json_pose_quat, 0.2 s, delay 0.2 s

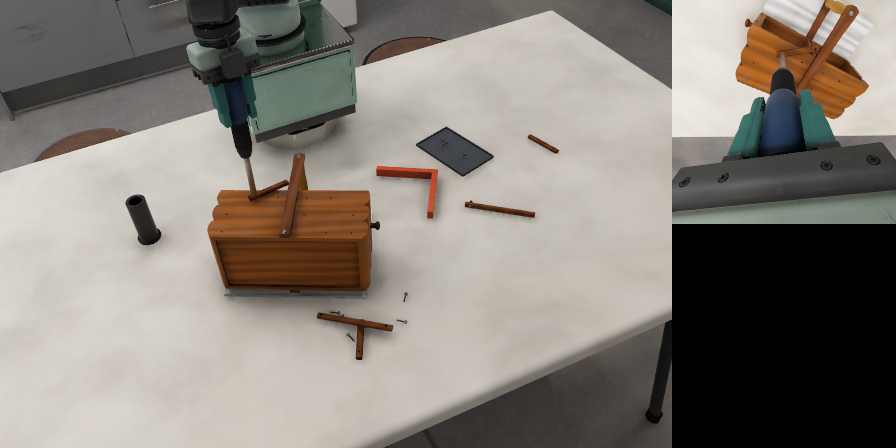R 372 -195 333, 14 -1 -99, -16 99 -3, 34. Camera 1240 -337 920, -67 22 -70, 39 92 -8
{"arm": {"position": [0.372, -0.195, 0.333], "rotation": [0.069, -0.083, 0.994, -0.010], "gripper": 0.034}}

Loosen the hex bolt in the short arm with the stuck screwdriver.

{"arm": {"position": [0.372, -0.195, 0.335], "rotation": [0.068, -0.083, 0.994, -0.010], "gripper": 0.000}}
